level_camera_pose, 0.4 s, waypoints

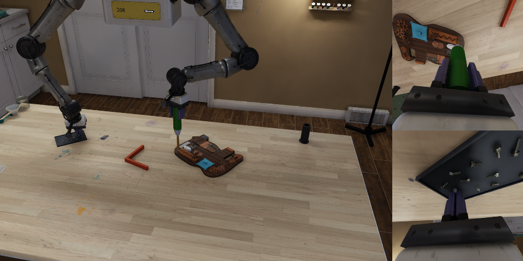R -611 999 1577, -3 94 34, -100 0 -9, 2. L -87 799 1402, -1 100 -1, -77 0 64, 37. Base. Camera 1780, 0 53 85, 100 0 0
R347750644497594534400500491002 L478700601499600499423500564037 B500500500

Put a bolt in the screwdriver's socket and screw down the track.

R347750644497594534400500491000 L478699600499600498423500564000
